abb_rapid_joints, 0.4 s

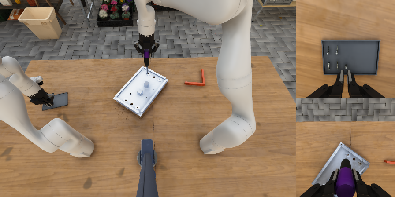R joints 32 38 -4 68 3 74 -37, 519 -9 224, 0 0 -100, 0 -100 0, 31. L joints -47 33 -5 123 7 25 23, 316 576 46, 0 0 -100, 24 -97 0, 8. Camera -94 -2 808, 49 -1 -87, -2 -100 0
T_ROB_R: MoveAbsJ [32.5,37.8,-4.3,68.3,2.5,73.8,-36.5], vmax, fine, tool0;
T_ROB_R: g_MoveTo 31.0;
T_ROB_L: MoveAbsJ [-47.5,32.8,-4.9,123.0,7.0,24.7,23.0], vmax, fine, tool0;
T_ROB_L: g_MoveTo 8.0;

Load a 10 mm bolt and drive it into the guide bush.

T_ROB_R: MoveAbsJ [32.6,37.2,-4.3,69.5,2.6,72.6,-36.7], vmax, fine, tool0;
T_ROB_R: g_MoveTo 0.5;
T_ROB_L: g_MoveTo 8.4;
